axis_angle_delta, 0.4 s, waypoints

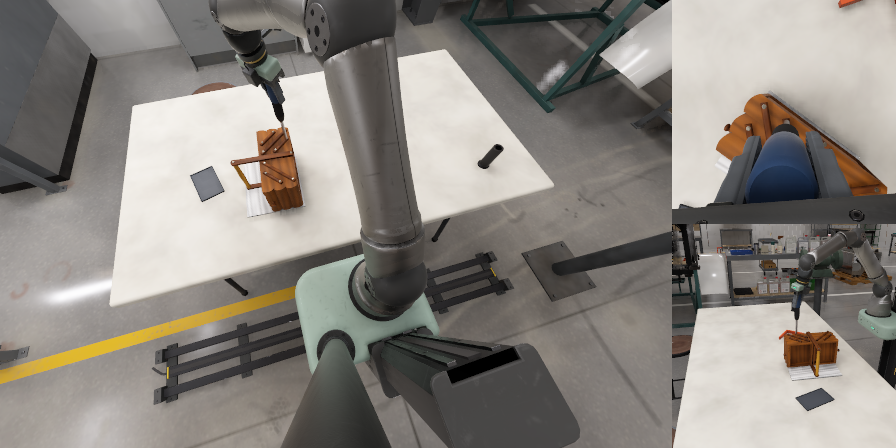R 629 135 329, 14 -19 -97, -79 -61 0, 34. Base. Camera -11 133 780, 39 -11 -91, -28 -96 0

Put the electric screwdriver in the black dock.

position: 0.1 0.0 0.0; rotation: -0.01 0.05 1.00 5.0; gripper: 2.4
base: 0.0 0.0 0.0
